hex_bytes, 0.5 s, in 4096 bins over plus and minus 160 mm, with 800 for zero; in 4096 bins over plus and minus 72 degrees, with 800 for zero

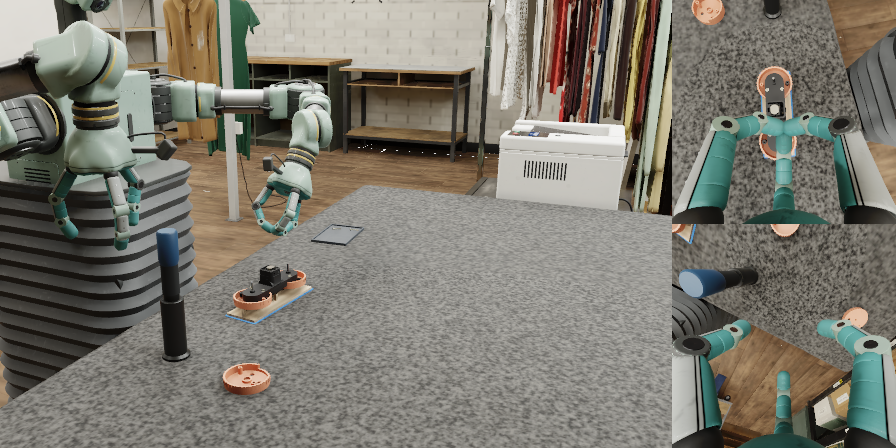R -325 287 905, -3 100 7, -41 5 -91, 84, tips 0 -50 147, 44 25 147, -43 25 147. L -130 418 1286, -33 82 -47, -94 -29 17, 0, tips 0 7 133, 7 -4 133, -6 -4 132. Base. Camera 555, 0 30 96, 100 0 0

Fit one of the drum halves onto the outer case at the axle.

7FE7BF7EA7FA8008006878008008008008008008008008007D37F47E17FE806801FFF8008008008008008008008008008006FD800
